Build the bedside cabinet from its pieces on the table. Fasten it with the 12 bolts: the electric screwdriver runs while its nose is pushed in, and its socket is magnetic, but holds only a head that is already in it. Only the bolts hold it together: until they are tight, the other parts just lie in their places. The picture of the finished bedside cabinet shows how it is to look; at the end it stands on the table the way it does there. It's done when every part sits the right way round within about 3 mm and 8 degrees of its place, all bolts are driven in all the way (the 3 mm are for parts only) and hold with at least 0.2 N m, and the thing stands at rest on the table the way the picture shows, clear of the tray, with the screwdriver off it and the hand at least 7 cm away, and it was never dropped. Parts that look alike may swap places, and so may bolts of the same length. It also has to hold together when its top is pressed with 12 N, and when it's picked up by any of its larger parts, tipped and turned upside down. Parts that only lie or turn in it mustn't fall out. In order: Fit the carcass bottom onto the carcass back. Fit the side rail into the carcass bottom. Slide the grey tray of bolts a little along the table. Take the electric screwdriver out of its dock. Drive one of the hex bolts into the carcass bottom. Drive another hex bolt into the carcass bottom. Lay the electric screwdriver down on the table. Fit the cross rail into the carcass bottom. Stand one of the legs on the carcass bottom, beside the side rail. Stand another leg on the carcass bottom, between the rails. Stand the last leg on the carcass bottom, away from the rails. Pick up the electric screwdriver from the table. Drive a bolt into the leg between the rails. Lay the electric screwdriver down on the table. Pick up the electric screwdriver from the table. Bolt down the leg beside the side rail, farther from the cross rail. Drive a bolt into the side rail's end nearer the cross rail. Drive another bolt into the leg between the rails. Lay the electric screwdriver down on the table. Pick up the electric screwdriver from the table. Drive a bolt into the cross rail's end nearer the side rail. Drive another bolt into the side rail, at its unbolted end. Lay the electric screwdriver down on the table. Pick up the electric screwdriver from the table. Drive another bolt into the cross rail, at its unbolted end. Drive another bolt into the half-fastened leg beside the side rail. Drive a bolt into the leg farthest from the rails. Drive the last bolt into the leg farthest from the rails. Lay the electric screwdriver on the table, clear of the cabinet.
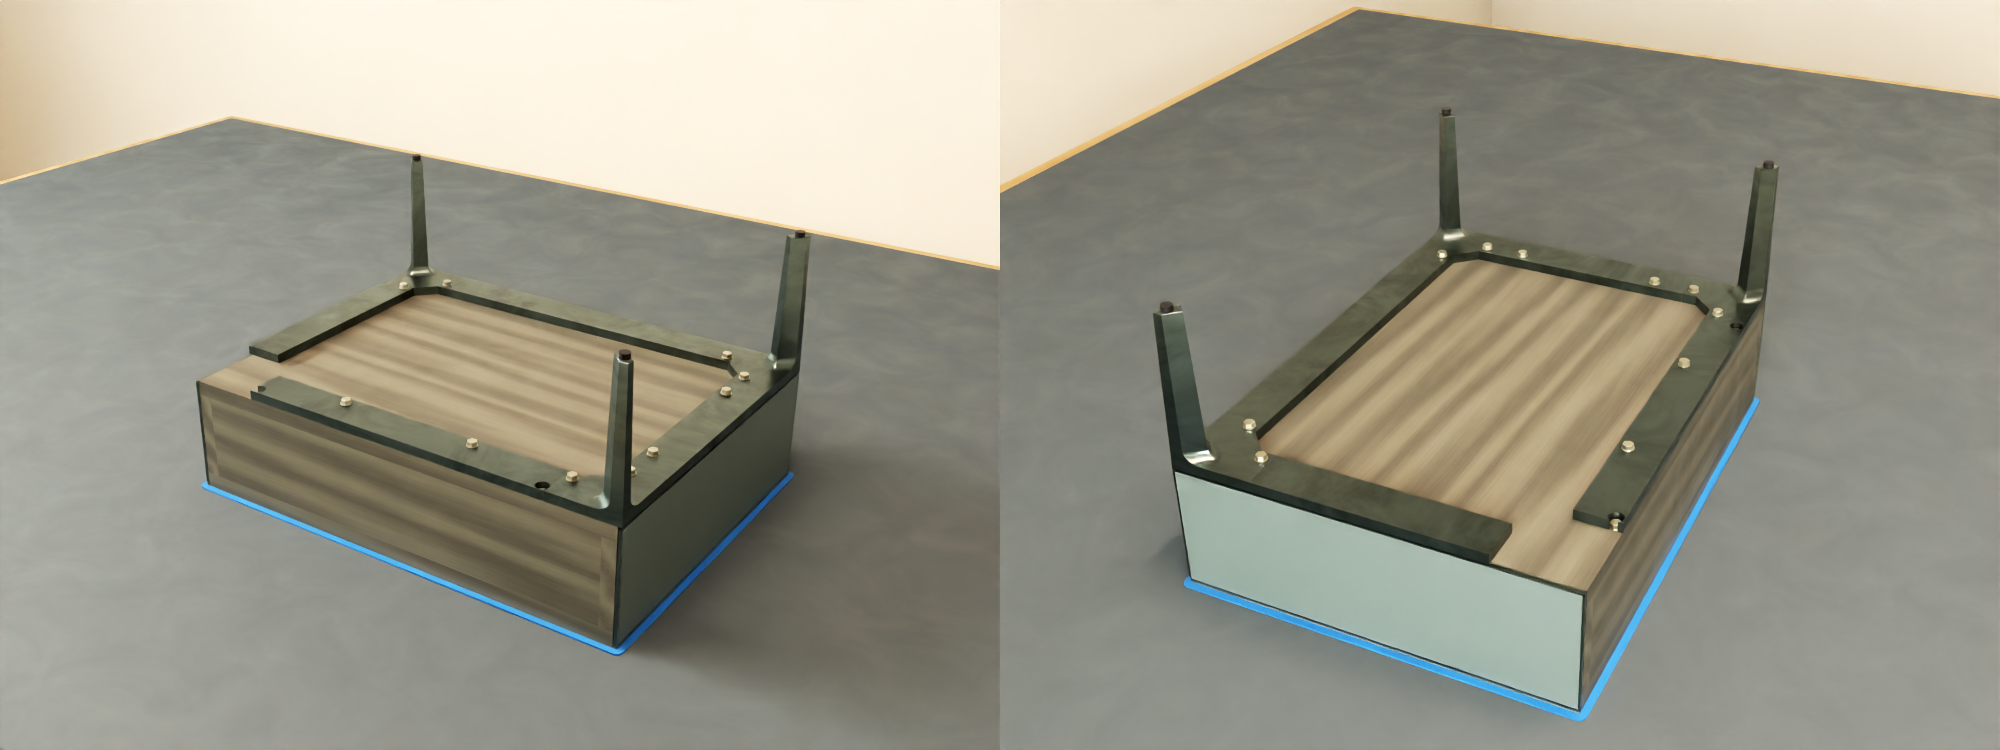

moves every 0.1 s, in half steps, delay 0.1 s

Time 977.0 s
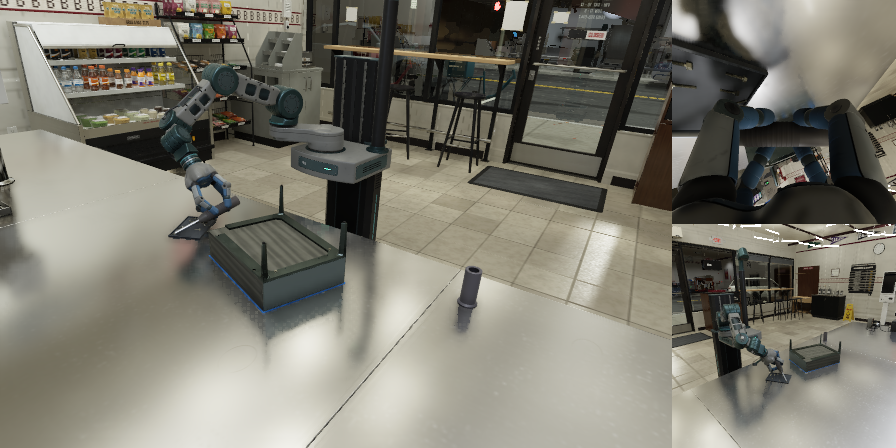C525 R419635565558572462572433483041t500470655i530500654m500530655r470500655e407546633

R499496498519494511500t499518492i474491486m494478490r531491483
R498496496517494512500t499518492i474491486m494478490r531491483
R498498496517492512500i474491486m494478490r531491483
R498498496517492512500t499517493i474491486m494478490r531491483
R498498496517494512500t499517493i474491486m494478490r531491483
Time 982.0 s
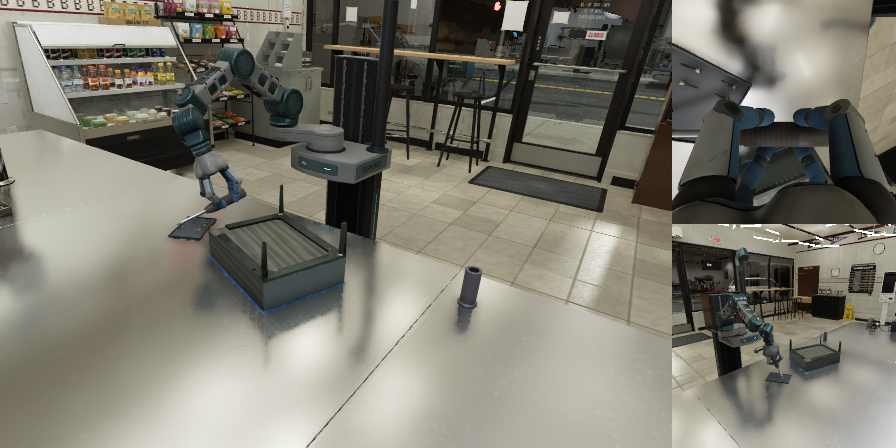C525 R422630572541591494588459477041t500470655i530500654m500530655r470500655e421533628

Rt499518492i474490487m494479490r530490483
Rt499518492i474490486m494479490r530490483
Rt499517492i474490486m494479490r530490483
Rt499517492i474490486m494479490r530490483
Rt499518492i475490486m494479490r530490483
Rt499518492i475490486m494479490r530490483
Ri475490487m494479490r530490483
Rt499517493i475490487m494479490r530490483
Rt499517493i475490487m494479490r530490483
Rt499517492i475490487m494479490r530490483
Rt499518492i475490487m494479490r530490483
Rt499518492i475490487m494479490r530490483
Rt499518492i475490487m494479490r530490483
Rt499517492i475490487m494479490r530490483
Rt499517492i475490487m494479490r530490483
Rt499518492i475490487m494479490r530490483
Rt499517492i475490487m494479490r530490483
Rt499517493i475490487m494479490r530490483
Rt499517492i475490487m494479490r530490483
Rt499518492i475490487m494479490r530490483
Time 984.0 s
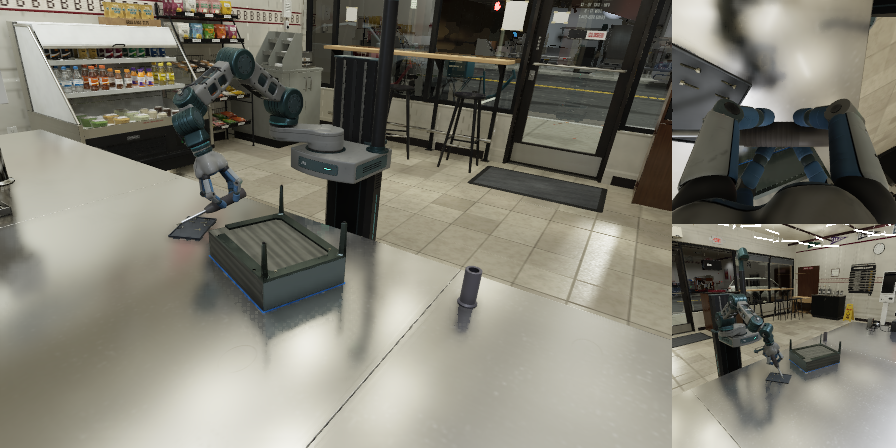C525 R422630572541591494588459477041t500470654i530500654m500530655r470500655e421533628

Rt499517492i475490487m494479490r530490483
Rt499517492i475490487m494479490r530490483
Rt499517492i475490487m494479490r530490483
Rt499517492i475490487m494479490r530490483
Rt499517492i475490487m494479490r530490483
Rt499517492i475490487m494479490r530490483
Ri475490487m494479490r530490483
Ri475490487m494479490r530490483
Ri475490487m494479490r530490483
Ri475490487m494479490r530490483
Ri475490487m494479490r530490483
R502498504i475490487m494479490r530490483
R504498507i475490487m494479490r530490483
R507498510i475490487m494479490r530490483
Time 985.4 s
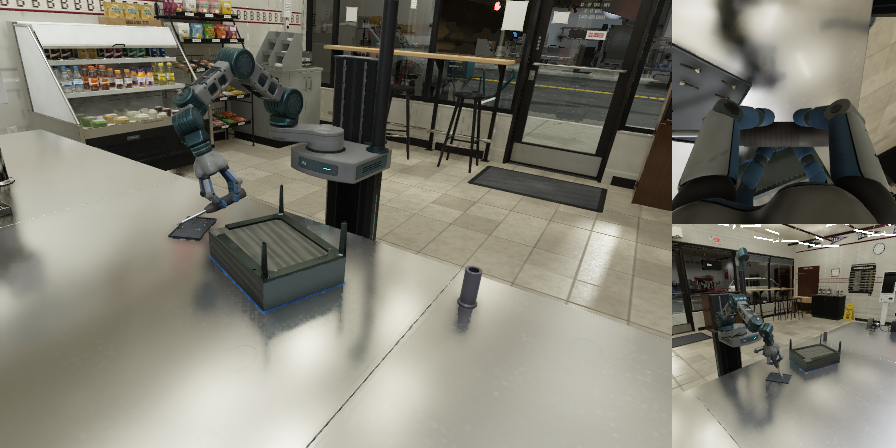C525 R423631572541591494588459477041t500470654i530500654m500530655r470500655e421533628

R509498513t499517492i475490487m494479490r530490483
R509498513t499517492i475490487m494479490r530490483
R507496510i475490487m494479490r530490483
Ri475490487m494479490r530490483
Ri475490487m494479490r530490483
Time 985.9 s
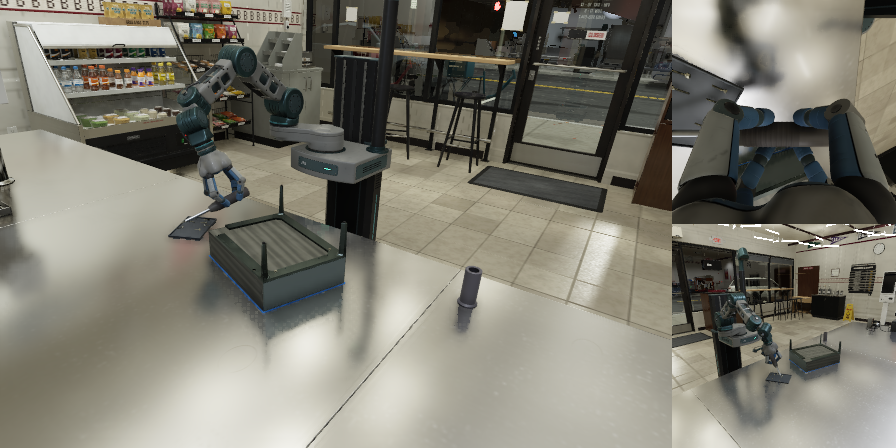C525 R425630575541591494588459477041t500470654i530500654m500530655r470500655e423531631

Ri475490487m494479490r530490483
Ri475490487m494479490r530490483
Rt499517492i475489487m494479490r530490483
Rt499517492i475489487m494479490r530490483
Rt499517492i475489487m494479490r530490483
Rt499517492i475489487m494479490r530490483
Rt499517492i475489487m494479490r530490483
Rt499517492i475489487m494479490r530490483
Rt499517492i475489487m494479490r530490483
Rt499517492i475489487m493479490r530490483
Rt499517492i475489487m493479490r530490483
Rt499517492i476489487m493479490r530490483
Rt499517492i476489487m493479490r530490483
Rt499517492i476489487m493479490r530490483
Rt499517493i476489488m493479490r530490483
Rt499517493i476489488m493479490r530490483
Rt499517492i476489487m493479490r530490483
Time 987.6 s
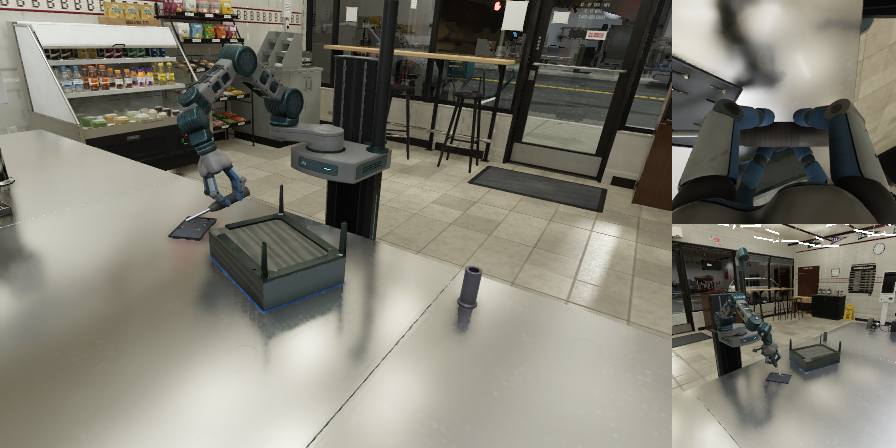C525 R425630575541591494588459477041t500470654i530500654m500530655r470500655e423531631

Rt499518492i476489487m493479490r530490483
Rt499518492i476489488m493479490r530490483
Rt499517492i476489488m493479490r530490483
Rt499517492i476489487m493479490r530490483
Rt499518492i476489488m493479490r530490483
Rt499517492i476489488m493479490r530490483
Rt499517492i476489487m493479490r530490483
Rt499517492i476489487m493479490r530490483
Rt499517492i476489488m493479490r530490483
Rt499517492i476489488m493479490r530490483
Rt499517492i476489488m493479490r530490483
Rt499517492i476489488m493479490r530490483
Rt499517493i476489488m493479490r530490483
Rt499517493i476489488m493479490r530490483
Rt499517492i476489488m493479490r530490483
Rt499518492i476489488m493479490r530490483
R500496500t499518492i476489488m493479490r530490483
R500492500t499518492i476489488m493479490r530490483
R497488504501502502500t499517492i476489488m493479490r530490483
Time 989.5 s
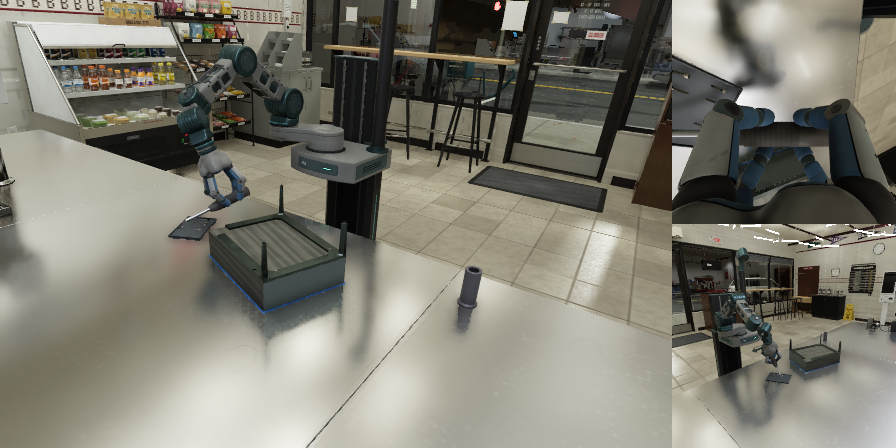C525 R425630575541591494588459477041t500470655i530500654m500530655r470500655e423531631

R488488512503506505500t499517492i476489488m493479490r530490483
R478490524504510509500t499518492i476489488m493479490r530490483
R468494534508518512500t499518492i476489488m493479490r530490483
R461500542510524515500t499517492i476489488m493479490r530490483
R451508549512528519500t499517492i476489488m493479490r530490483
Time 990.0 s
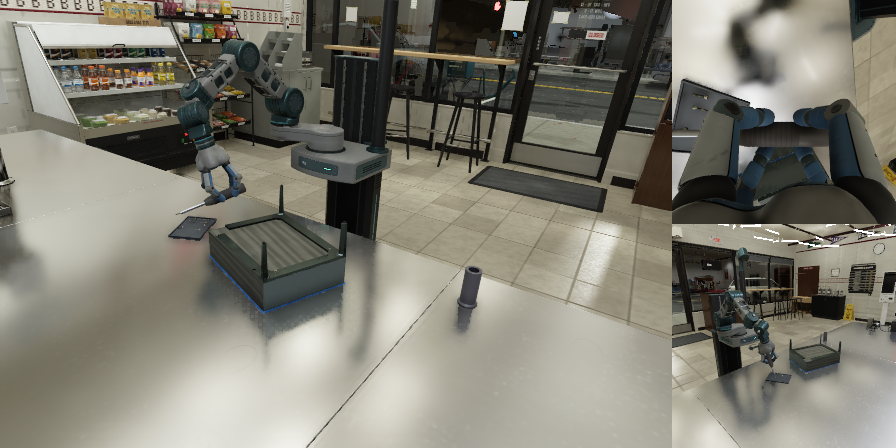C525 R418629582532595495587468463041t500470654i530500654m500530655r470500655e425527637

R444514554512530521500t499517492i476489488m493479490r530490483
R443518557511532521500t499517492i476489488m493479490r530490483
R446518558509532522500t499518492i476489488m493479490r530490483
R449520559509532522500t499518492i476489488m493479490r530490483
R451522554509532522500t499517492i476489488m493479490r530490483
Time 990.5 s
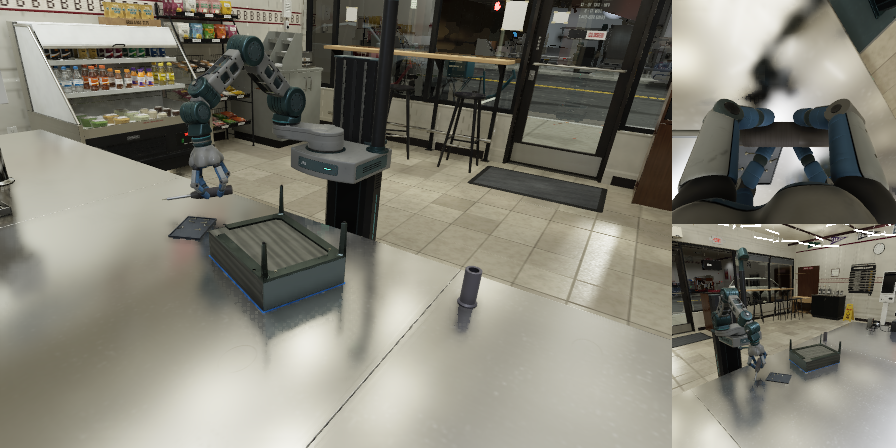C525 R405633596515599497578486439041t500470654i530500654m500530655r470500655e427524643

R456526546507526519500t499517492i476489488m493479490r530490483
R465530537505520515500t499518492i476489488m493479490r530490483e498512510
R475530526503514510500t499518492i476489488m493479490r530490483
R484528517501510506500t499517492i476489488m493479490r530490483
R492522506500504504500t499517492i476489488m493479490r530490483
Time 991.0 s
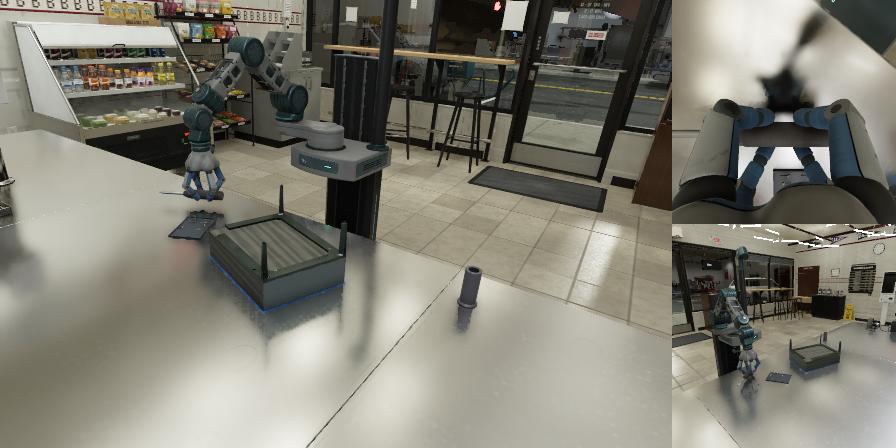C525 R395641607502600500565499424041t500470654i530500654m500530655r470500655e426525647

R499512503t499517492i476489488m493479490r530490483
R501502502t499518492i476489488m493479490r530490483
Rt499518492i476489488m493479490r530490483
Rt499517492i476489488m493479490r530490483
Rt499517492i476489488m493479490r530490483
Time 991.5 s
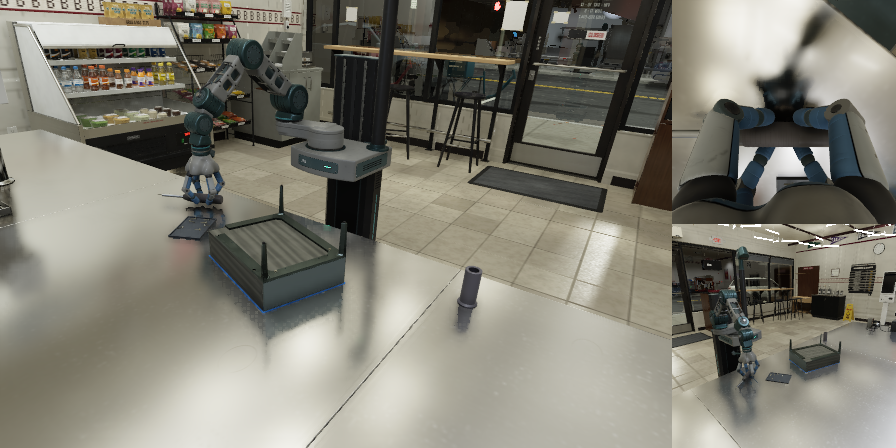C525 R394644607501600500565500424041t500470654i530500654m500530655r470500655e425527646

Rt499517492i476489488m493479490r530490483
Rt499518492i476489488m493479490r530490483
Rt499518492i476489488m493479490r530490483
Rt499517492i476489488m493479490r530490483
Rt499517492i476489488m493479490r530490483
Rt499517492i476489488m493479490r530490483
R500500500t499518492i476489488m493479490r530490483
R500504500t499518492i476489488m493479490r530490483
R499506498t499517492i476489488m493479490r530490483
Rt499517492i476489488m493479490r530490483
R500502500t499517492i476489488m493479490r530490483
Rt499518492i476489488m493479490r530490483
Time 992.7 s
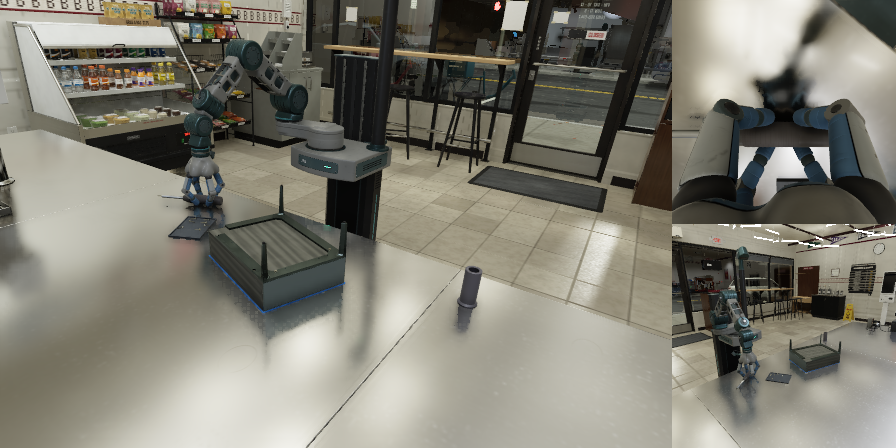C525 R394645607500600500565500424041t500470654i530500654m500530655r470500655e425528645

R501502502t499518492i477489488m493479490r530490483
Rt499517492i477489488m493479490r530490483
R501502502t499517492i477489488m493479490r530490483
Rt499517492i477489488m493479490r530490483
R500502500t499518492i477489488m493479490r530490483
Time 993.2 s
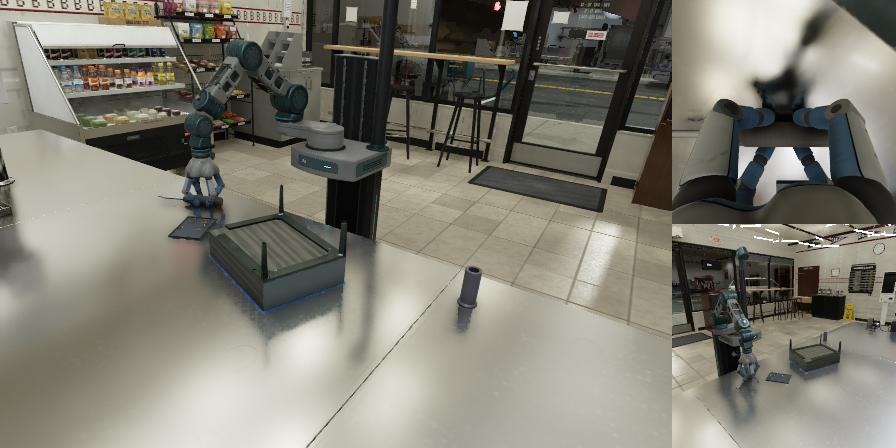C525 R394646607501600500565500424041t500470654i530500654m500530655r470500655e425528645

R500502500t499517492i477489488m493479490r530490483
R500498500t499517492i477489488m493479490r530490483
Rt499517492i477489488m493479490r530490483
Rt499517492i477489488m493479490r530490483
Rt499517492i477489488m493479490r530490483
Rt499517492i477489488m493479490r530490483
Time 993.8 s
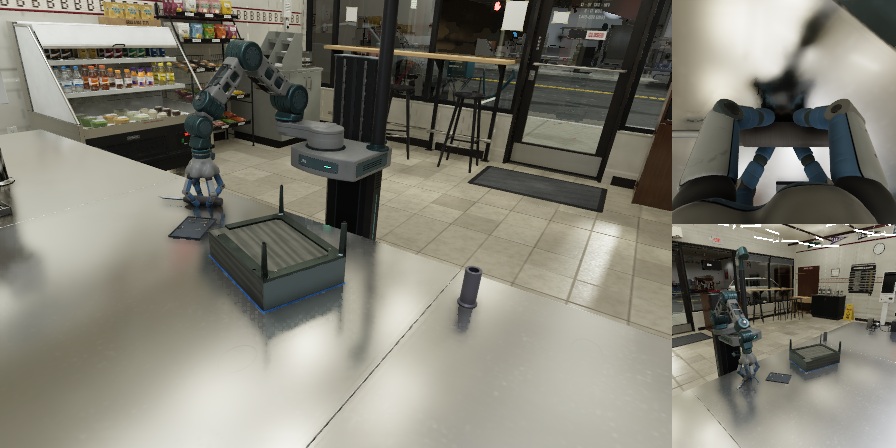C525 R394646607500600500565500424041t500470654i530500654m500530655r470500655e425528645

Rt499517493i477489489m493479490r530490483
Rt499517493i477489489m493479490r530490483
R500500500t500509496i488497495m497489495r516497493
Rt500500499i500500499m500501500r499500500
R500498500501502502500t500498500i502500500m500502500r498500500
Rt500496500i504500500m500504500r496500500
Rt500489501i512500501m500511501r488500501
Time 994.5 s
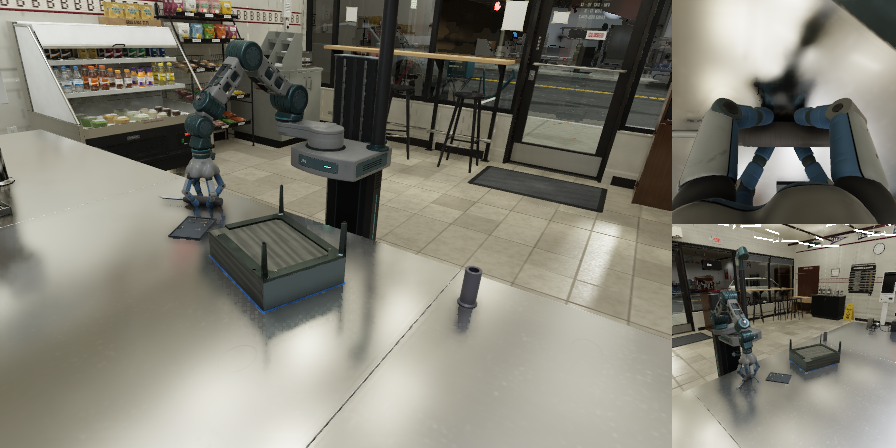C525 R394646607500600501564501423045t500468655i532500654m500532655r468500655e425528645

Rt500482502i518500502m500517501r482500501
Ri517500503m500516502r483500502
Rt500493502i509500502m500509502r491500502
Ri502500501m500503501r498500501
hold
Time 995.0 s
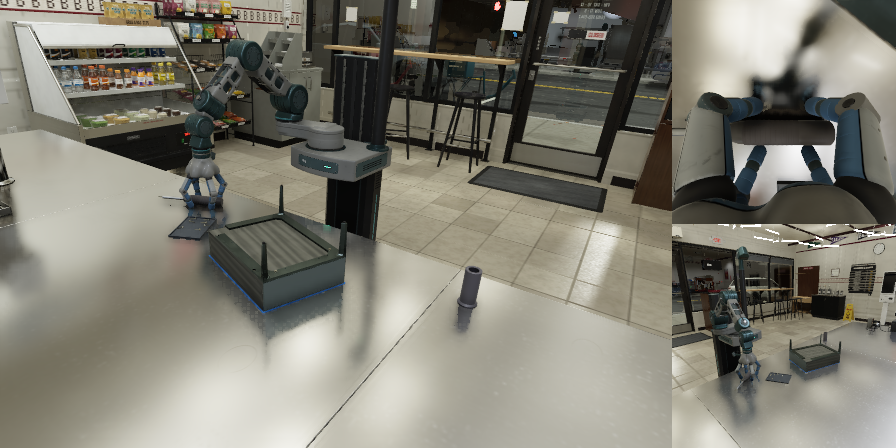C525 R394646607500600501564501423080t500451657i550500657m500549657r450500657e425528645

hold
hold
hold
hold
Rm500500501
hold
hold
hold
hold
Rm500501500
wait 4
Rt500503500i497500500m500498500r503500500
R500500500t500504499i495500499m500494499r506500499
R498496501t500510498i486500497m500485497r514500497
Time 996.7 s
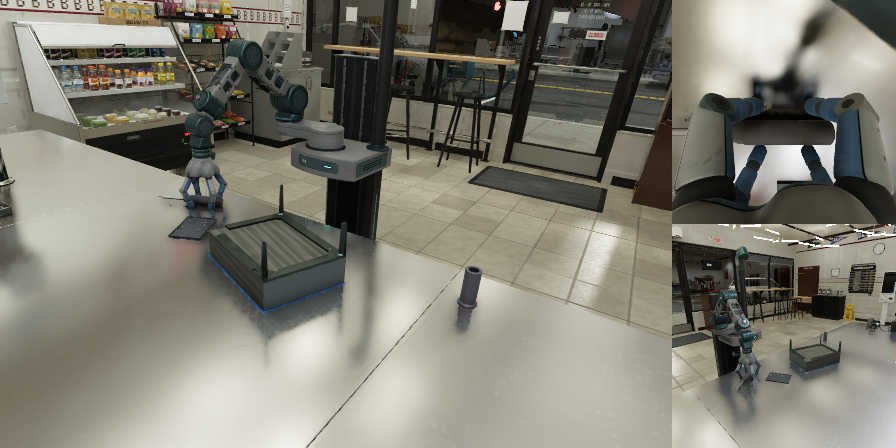C525 R394646607500600500564500423078t500452658i548500657m500549658r452500657e425528645

R498492501t500514497i479500495m500477495r521500495
R498490501t500498501i503500501m500503501r497500501
hold
Ri513500503m500514503r487500503
Ri506500501m500506501r494500501
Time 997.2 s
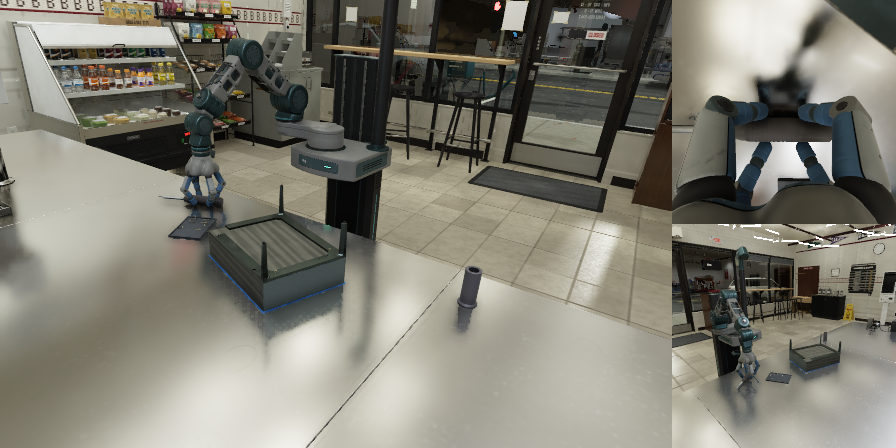C525 R394645608500600501564501423065t500457657i541500656m500541657r459500656e425527646

Ri502500500m500502500r498500500
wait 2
R502502499
R502504499
R500504500
hold
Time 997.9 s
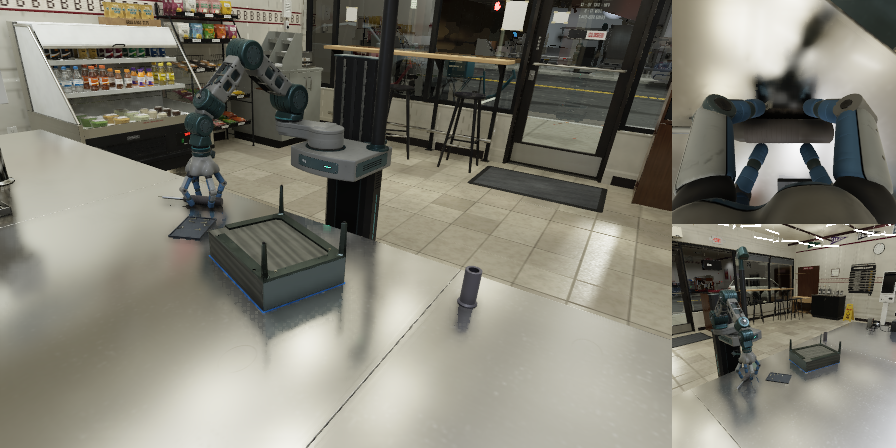C525 R394645607500600501564501423073t500454658i547500657m500547658r453500657e425527645

R500502500
R500504500
R500506500
R500506500
R500504500
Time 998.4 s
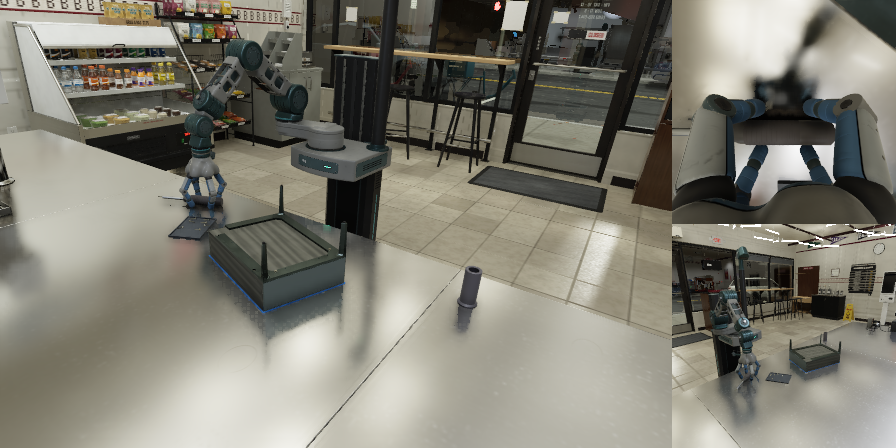C525 R394646607500600501564501423073t500454658i547500657m500546657r453500657e425528645

R500500500
hold
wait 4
R501498502
R501496502
R498496501500498500500
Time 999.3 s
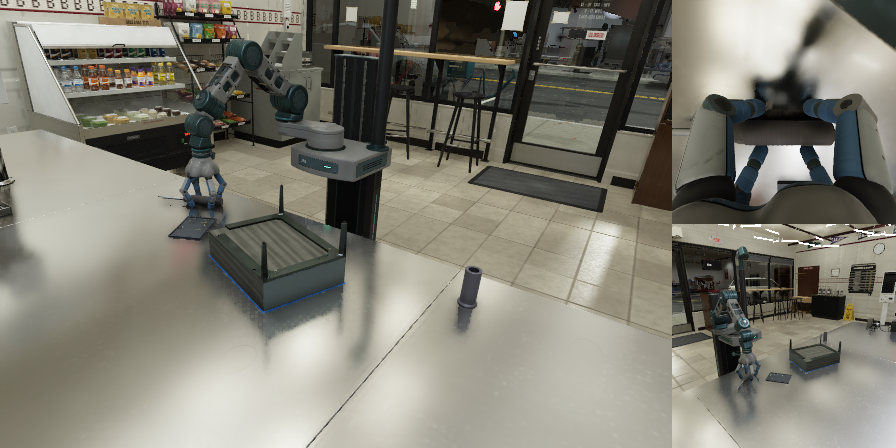C525 R394646608500600501564501423073t500454658i547500657m500547658r453500657e425527645

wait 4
Rt500501500i499500500m500499500r501500500
Rt500505500i495500500m500495500r505500500
hold
Rt500505500i495500500m500495500r505500500
Rt500505500i495500500m500495500r505500500
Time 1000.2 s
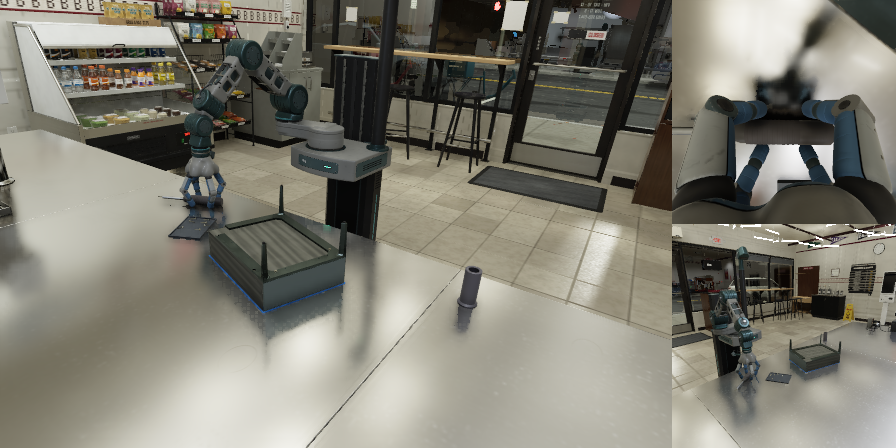C525 R394645608500600501565501424065t500458658i543500657m500543657r457500657e425527645

Ri496500500m500495500r504500500
Rt500503499i496500499m500495499r504500499
Rt500508498i488500497m500488497r512500497
Rt500501500i500500501m500499500r500500501
Rt500498501i498500501m500501501r502500501
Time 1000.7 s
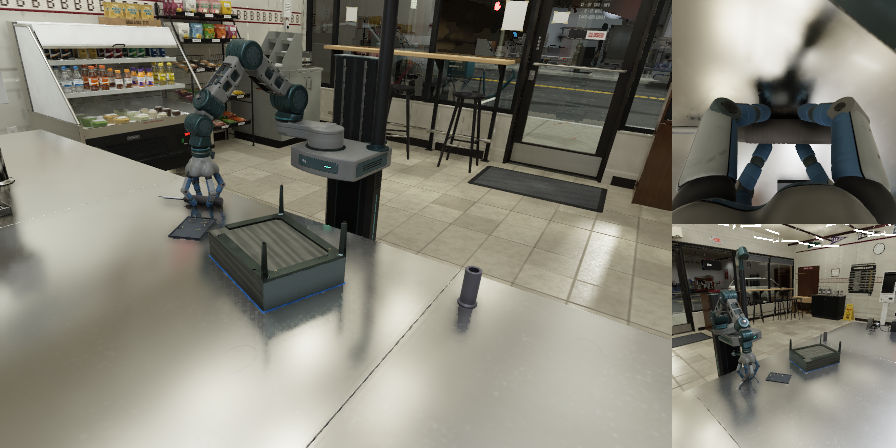C525 R394645608500600501565501424050t500465657i534500656m500534656r466500656e425527645

Rt500504499i494500499m500493499r505500499
Rt500516494i477500491m500477491r522500491
Rt500525489i465500482m500464482r534500482
R500498500t500525488i464500480m500464479r535500480
Rt500523489m500465480r534500481
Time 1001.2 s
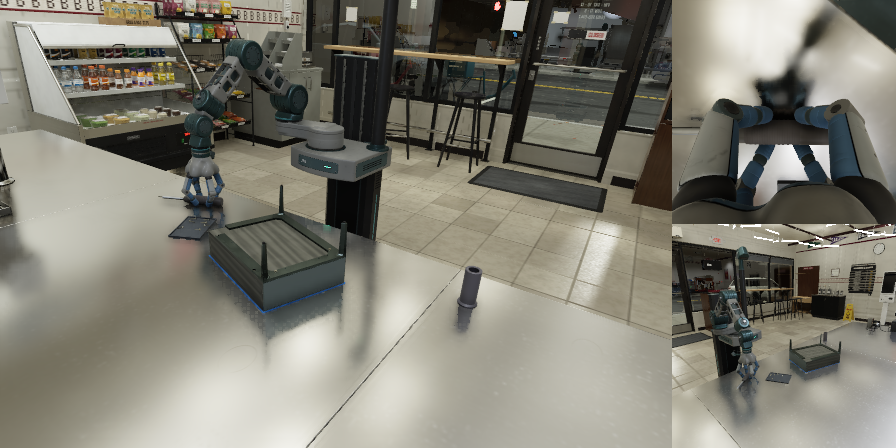C525 R394646608500600501565501424045t500468656i532500656m500531656r469500656e425527645

Ri466500481r533500482
hold
Rt500522490
hold
hold
hold
hold
hold
hold
hold
Rm500465480
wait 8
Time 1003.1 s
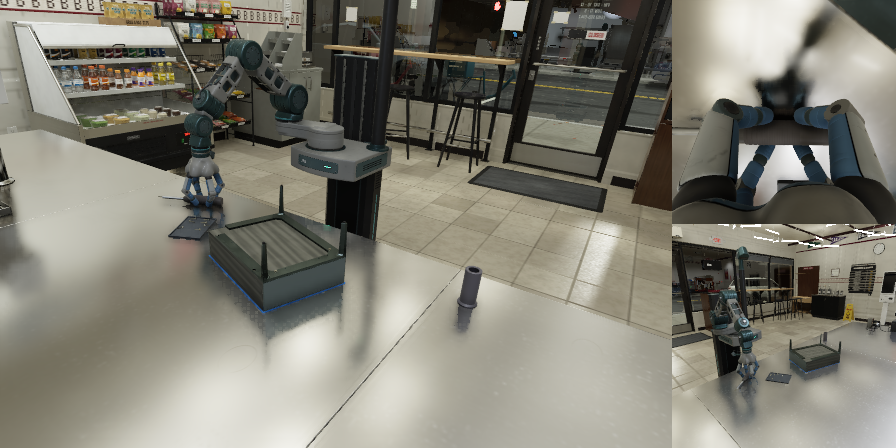C525 R394646608500600501565500424044t500468656i531500656m500531656r469500656e425527645

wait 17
Rt500522491
hold
hold
R500496500
R500492500
R500484500
R501468502
R500456500
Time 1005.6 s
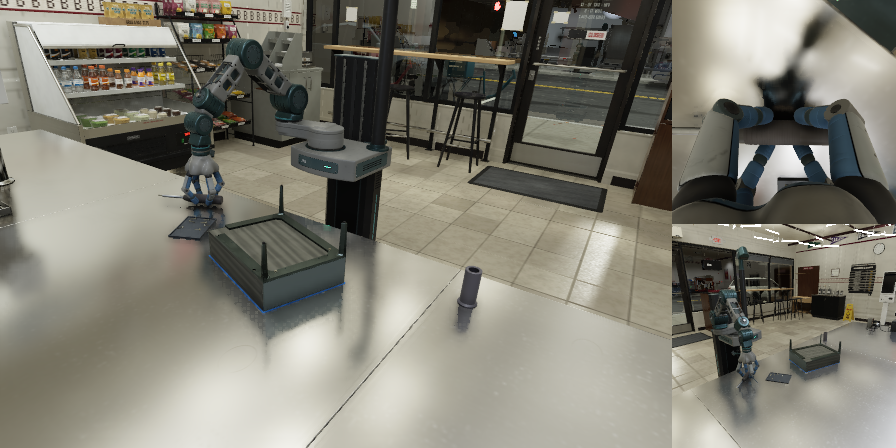C525 R394643608500600501565500424044t500468656i531500656m500531656r469500656e425527646

R502448499m500464479
R501448497
R502452499
R500460500r533501482
R499472498i466501481r533501482
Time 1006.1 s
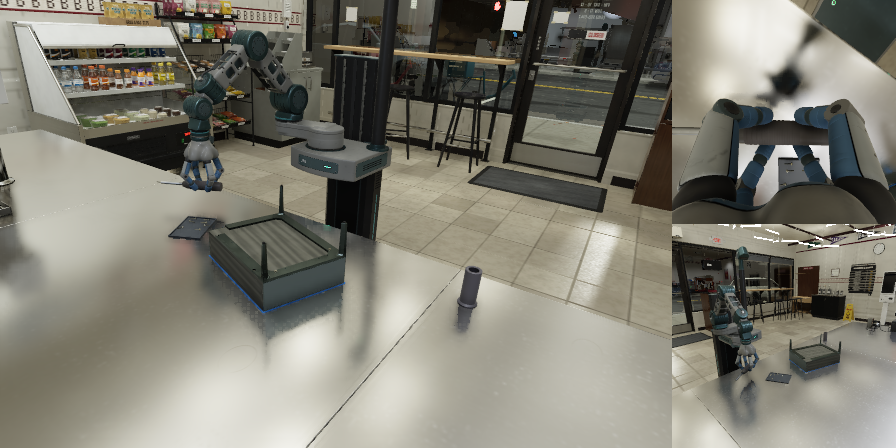C525 R394631608500600500565500424044t500468656i531500656m500531656r469500656e429520650

R499484498i466501481r533501482
R500492500i466501481r533501482
Ri466501481r533501482
Ri466501481r533501482
Ri466501481r533501482
Ri466501481r533501482
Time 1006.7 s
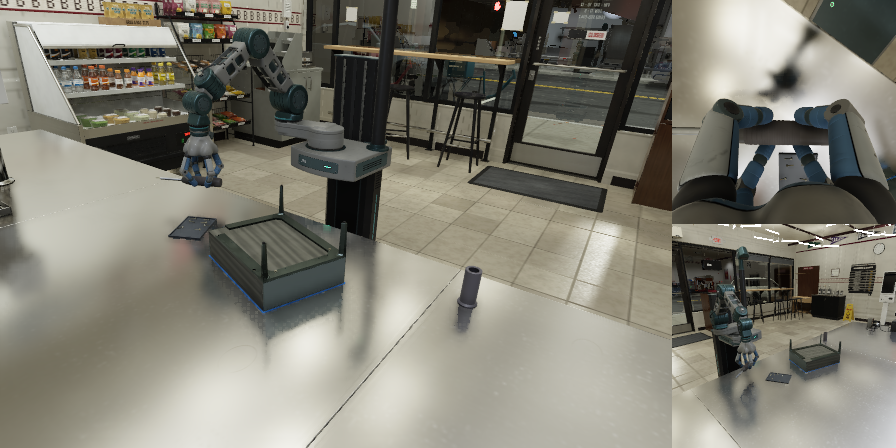C525 R394628608500600501565500424044t500468656i531500656m500531656r469500656e430518651

Ri466501481r533501482
Ri466501481r533501482
R497498499i466501481r533501482
R493496499i466501481r533501482
R487496500i466501481r533501482e493496495
R483498502i466501481r533501482e488492490
R480498501i466501481r533501482e488490486
R480498501i466501481r533501482e488488481
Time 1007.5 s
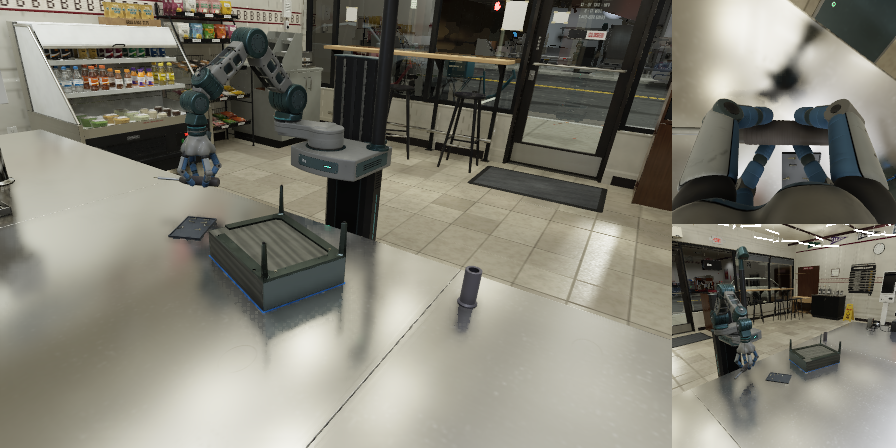C525 R391628608500600500565500424044t500468656i531500656m500531656r469500656e428518650

R482496500i466501481r533501482e489486479
R482496500i466501481r533501482e492484475
R487498500i466501481r533501482e496486473
R492498497i466501481r533501482e500486473
Ri466501481r533501482e505486473
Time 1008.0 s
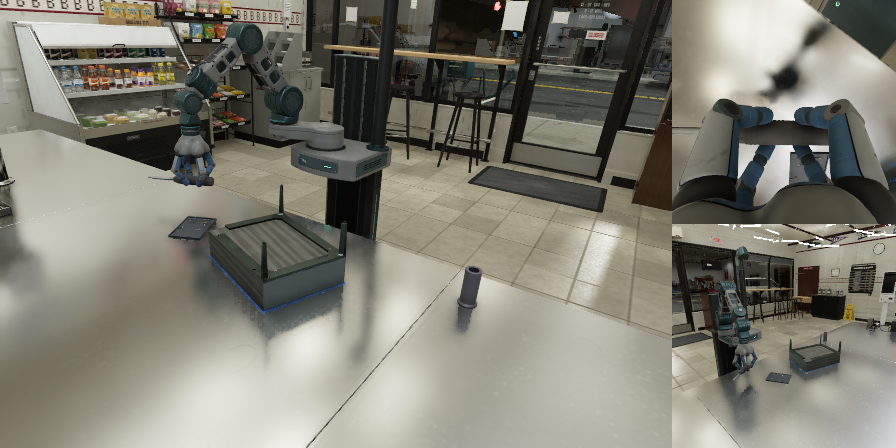C525 R386628608500600500565500424044t500468656i531500656m500531656r469500656e425514643

R503498501i466501481r533501482e510486471
R509498500t500521491i466501481r533501482e515486472
R515498499i466501481r533501482e518488473
R518498500i466501481r533501482e521488474
R518498500i466501481r533501482e522490478
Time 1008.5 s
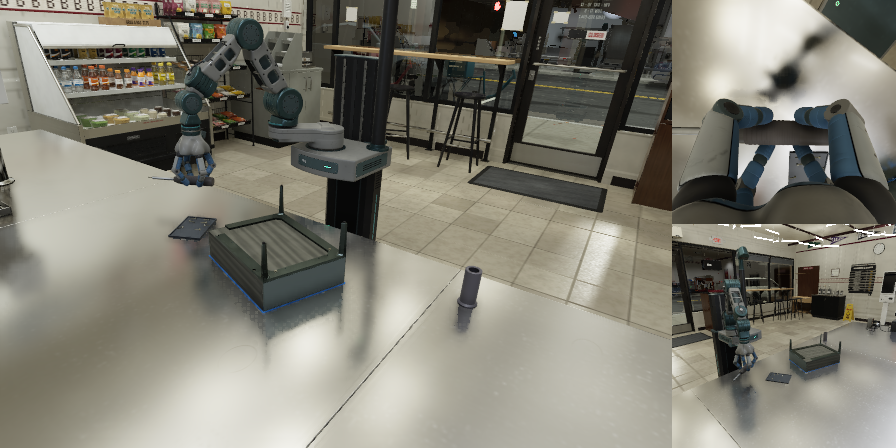C525 R388628608500600500565500424044t500468656i531500656m500531656r469500656e429510636

R521498501i466501481r533501482e522492482
R519498502i466501481r533501482e522494485
R516498501i466501481r533501482
R512498501i466501481r533501482e512496492
Ri466501481r533501482
